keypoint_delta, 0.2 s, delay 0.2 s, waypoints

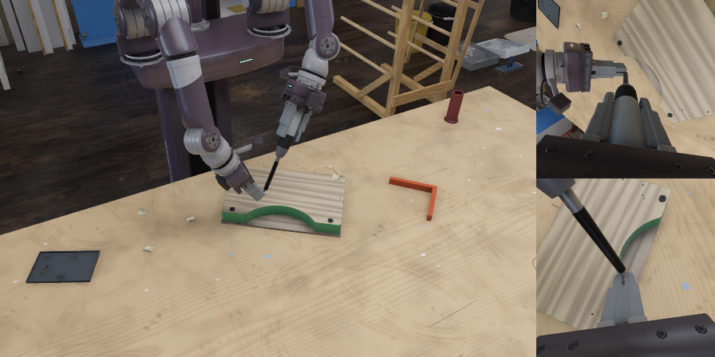R -32 792 943, 52 84 16, 35 -4 -94, 2. L 46 662 1015, -38 82 -43, 78 53 33, 32. Base. Camera 899, 0 62 78, 100 1 0

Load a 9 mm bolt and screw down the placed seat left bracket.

R501498503501500494497500502 L500499499492496499507507505 B500500500
